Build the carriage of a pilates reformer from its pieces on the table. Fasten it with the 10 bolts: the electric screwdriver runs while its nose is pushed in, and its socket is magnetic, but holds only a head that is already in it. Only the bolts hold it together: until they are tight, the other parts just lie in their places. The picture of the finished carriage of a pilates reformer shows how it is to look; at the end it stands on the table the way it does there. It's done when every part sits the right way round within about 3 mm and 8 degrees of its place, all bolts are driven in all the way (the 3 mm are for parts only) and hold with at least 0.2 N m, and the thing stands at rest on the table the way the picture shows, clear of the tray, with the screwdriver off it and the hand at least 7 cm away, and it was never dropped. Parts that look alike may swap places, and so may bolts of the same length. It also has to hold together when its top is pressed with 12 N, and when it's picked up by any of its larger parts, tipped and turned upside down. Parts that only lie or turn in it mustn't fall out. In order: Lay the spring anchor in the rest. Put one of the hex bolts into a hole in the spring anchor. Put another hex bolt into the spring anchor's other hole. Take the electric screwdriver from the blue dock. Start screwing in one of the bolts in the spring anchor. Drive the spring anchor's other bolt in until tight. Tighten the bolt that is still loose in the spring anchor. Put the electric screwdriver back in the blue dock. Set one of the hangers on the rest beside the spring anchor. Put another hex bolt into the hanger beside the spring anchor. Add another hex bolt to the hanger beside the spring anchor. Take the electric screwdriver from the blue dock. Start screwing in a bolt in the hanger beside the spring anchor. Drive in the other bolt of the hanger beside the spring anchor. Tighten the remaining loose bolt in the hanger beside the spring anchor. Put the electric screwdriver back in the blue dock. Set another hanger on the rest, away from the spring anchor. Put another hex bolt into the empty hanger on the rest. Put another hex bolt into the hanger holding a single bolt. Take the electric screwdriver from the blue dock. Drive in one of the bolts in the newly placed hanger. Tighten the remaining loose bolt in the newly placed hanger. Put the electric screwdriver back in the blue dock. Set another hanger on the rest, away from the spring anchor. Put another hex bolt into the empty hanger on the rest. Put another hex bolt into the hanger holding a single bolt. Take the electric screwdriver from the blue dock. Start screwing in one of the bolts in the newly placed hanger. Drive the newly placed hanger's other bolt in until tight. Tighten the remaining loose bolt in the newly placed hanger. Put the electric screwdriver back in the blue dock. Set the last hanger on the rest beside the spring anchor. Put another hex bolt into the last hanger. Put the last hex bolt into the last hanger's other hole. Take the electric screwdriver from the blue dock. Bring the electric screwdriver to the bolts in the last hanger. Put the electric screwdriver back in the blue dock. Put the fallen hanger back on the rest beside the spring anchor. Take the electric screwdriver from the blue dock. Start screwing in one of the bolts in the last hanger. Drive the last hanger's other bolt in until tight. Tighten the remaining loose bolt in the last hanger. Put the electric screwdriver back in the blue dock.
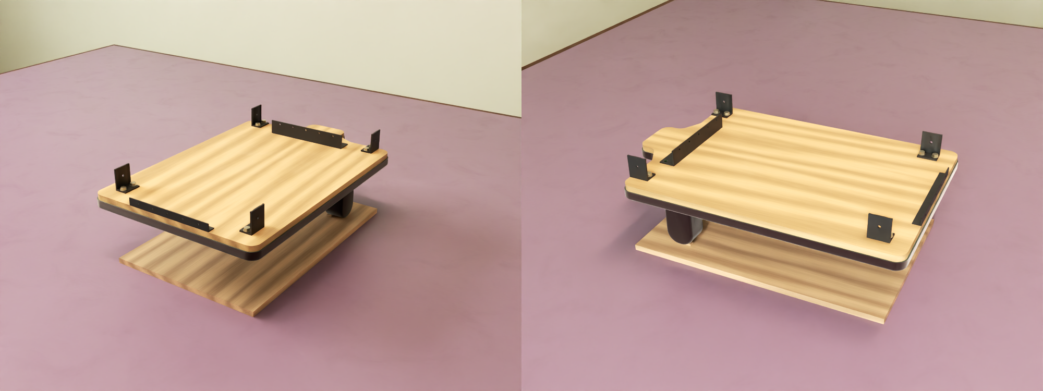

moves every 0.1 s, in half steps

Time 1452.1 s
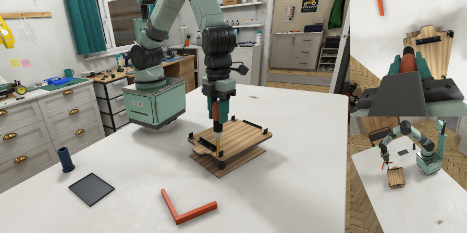C525 R526575403500600500445500584034e509467466

hold
hold
hold
hold
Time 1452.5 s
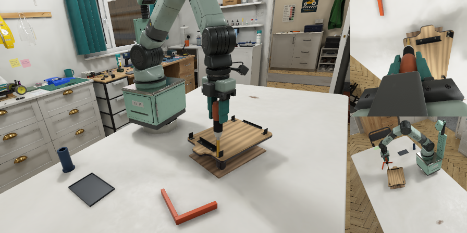C525 R526575403500600500445500584034e509467466

hold
hold
hold
hold
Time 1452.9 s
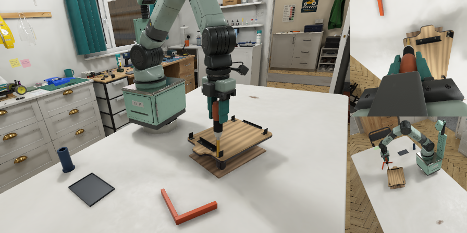C525 R526575403500600500445500584034e509467466

hold
hold
hold
hold
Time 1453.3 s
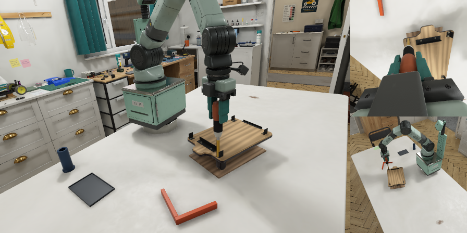C525 R526575403500600500445500584034e509467466

R500504498
R500512500
R500514500
hold
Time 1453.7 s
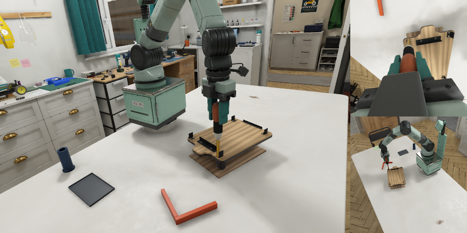C525 R526576403500600500445500584034e509468465

hold
R500508500
R500502500
R500494500
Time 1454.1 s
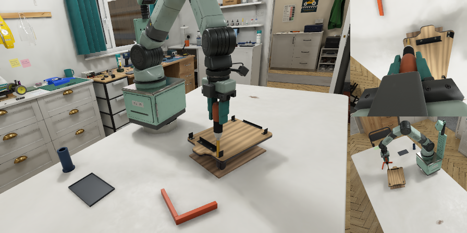C525 R526575403500600500445500584034e509467465

R500494500
hold
hold
hold
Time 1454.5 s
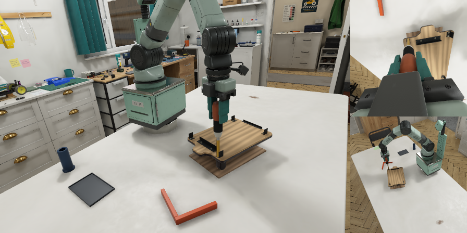C525 R526575403500600500445500584034e509467466

hold
hold
hold
hold
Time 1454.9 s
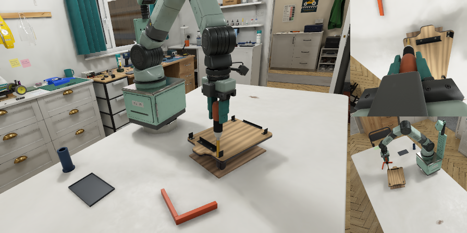C525 R526575403500600500445500584034e509467466

hold
hold
hold
hold
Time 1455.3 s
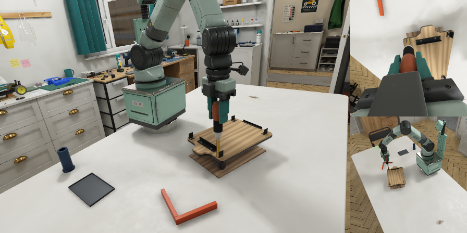C525 R526575403500600500445500584034e509467466

hold
hold
hold
hold
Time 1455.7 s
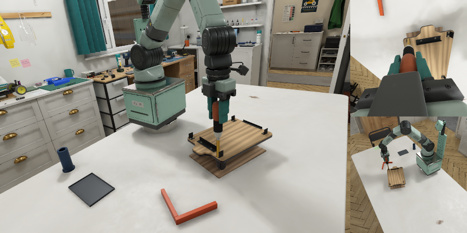C525 R526575403500600500445500584034e509467466

hold
hold
hold
hold
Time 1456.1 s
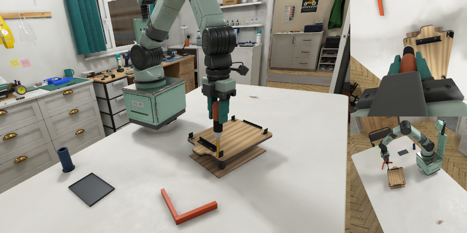C525 R526575403500600500445500584034e509467466

hold
R500506500
R500512500
hold
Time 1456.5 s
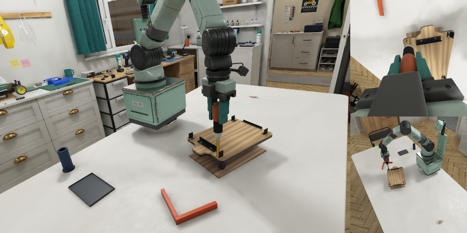C525 R526576403500600500445500584034e509467465

R500504500
R500498500
R500494500
hold
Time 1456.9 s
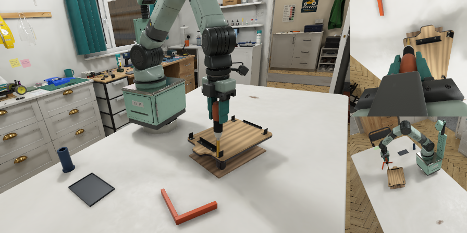C525 R526575403500600500445500584034e509467466

hold
hold
hold
hold
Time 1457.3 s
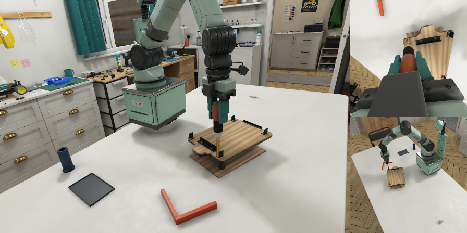C525 R526575403500600500445500584034e509467466

hold
hold
hold
hold
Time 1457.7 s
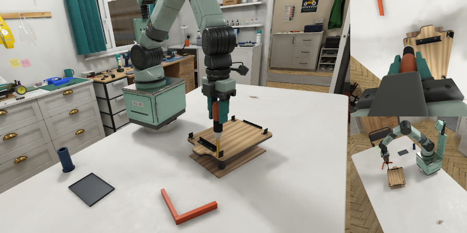C525 R526575403500600500445500584034e509467466

hold
hold
hold
hold
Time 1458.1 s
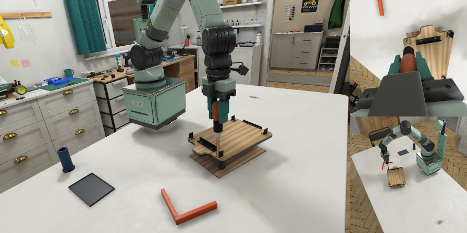C525 R526575403500600500445500584034e509467466

hold
hold
hold
hold
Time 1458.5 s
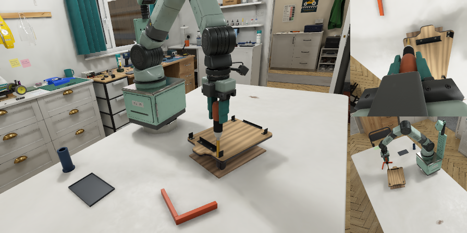C525 R526575403500600500445500584034e509467466

hold
hold
R500504498
R500512498
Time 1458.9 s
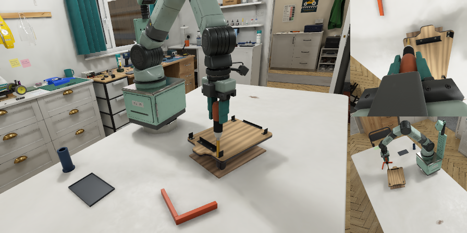C525 R526575403500600500445500584034e509467466

R500512500
R500506500
R500498500
R500494500
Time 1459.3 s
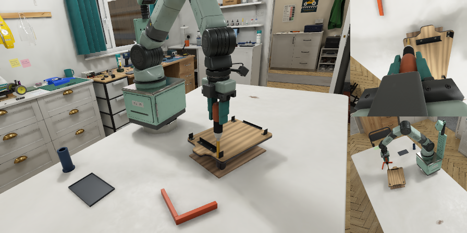C525 R526576403500600500445500584034e509467465

R500492500
hold
hold
hold
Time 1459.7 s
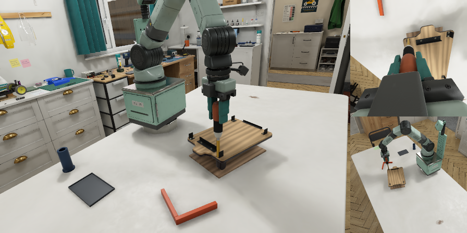C525 R526575403500600500445500584034e509467466

hold
hold
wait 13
R500498498
R500506498
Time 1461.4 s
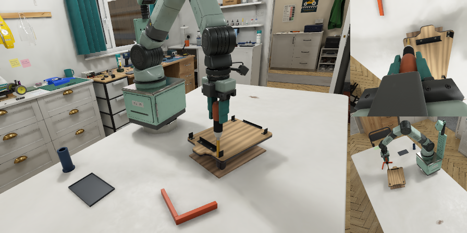C525 R526575403500600500445500584034e509467466

R500512500
R500512500
R500506500
R500498500
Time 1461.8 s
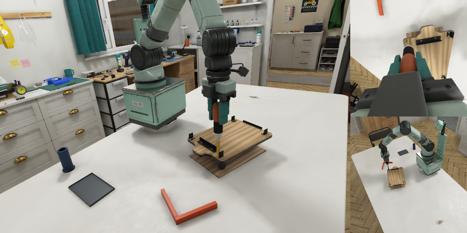C525 R526576403500600500445500584034e509468465

R500492500
hold
hold
hold
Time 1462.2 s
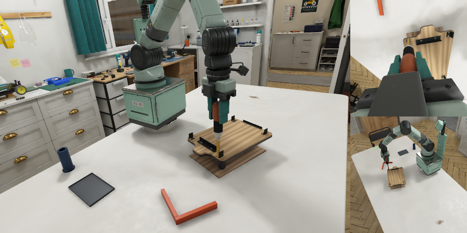C525 R526575403500600500445500584034e509467466

hold
hold
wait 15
R500506500
R500512500
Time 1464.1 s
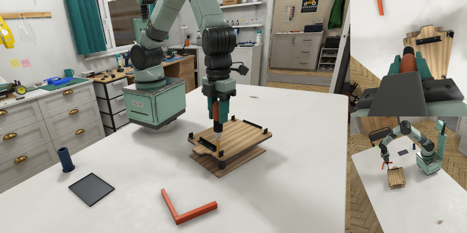C525 R526575403500600500445500584034e509467466

R500512500
R500506500
R500500500
R500494498
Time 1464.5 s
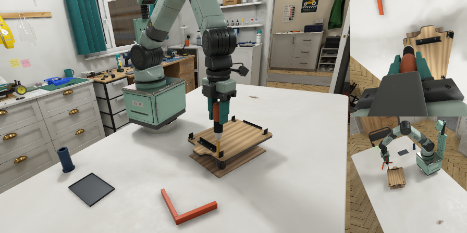C525 R526576403500600500445500583034e509467466

R500494498
hold
hold
hold
hold
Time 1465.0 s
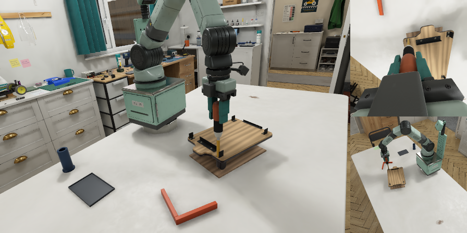C525 R526575403500600500445500584034e509467466

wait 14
R500502500
R500510500
R500514500
hold
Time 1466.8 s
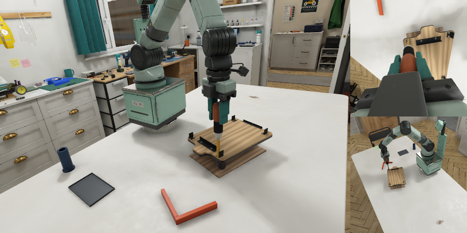C525 R526576403500600500445500583034e509468465

R500502500
R500494500
R500494500
R500494500
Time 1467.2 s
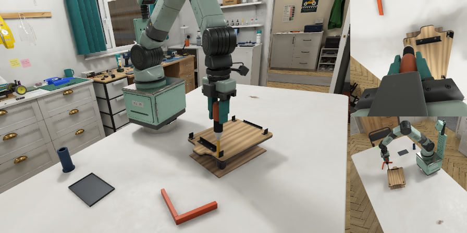C525 R526575403500600500445500584034e509467466

hold
R500496498
hold
hold
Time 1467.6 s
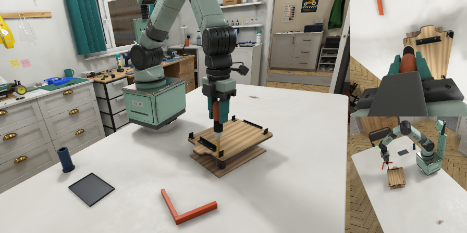C525 R526575403500600500445500584034e509467466

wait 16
R500496500
R500496500498498500500
R500494500498494500500
hold
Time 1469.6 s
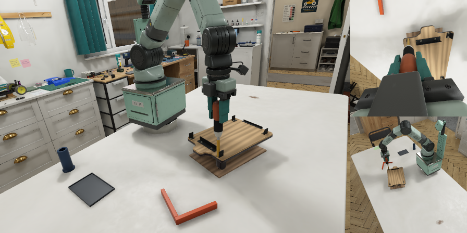C525 R526575403500600500443500582034e509467466

hold
R500496500500504500500
R500496500500506500500
R500498500
